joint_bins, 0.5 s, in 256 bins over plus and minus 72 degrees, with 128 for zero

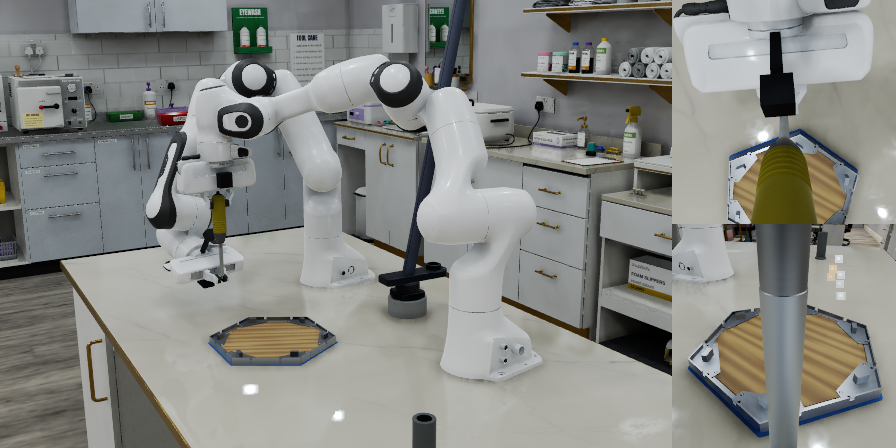R joints -26 25 20 141 65 73 18, 430 -212 105, -20 94 -26, 98 21 0, 9. L joints -79 -36 123 89 32 72 -44, 427 -204 303, 0 0 -100, -99 -13 0, 34. Camera 1062 1659 707, -45 -86 -23, -89 46 -2

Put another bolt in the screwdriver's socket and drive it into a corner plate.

124 125 123 128 118 127 113 31 129 131 126 132 127 127 125 86
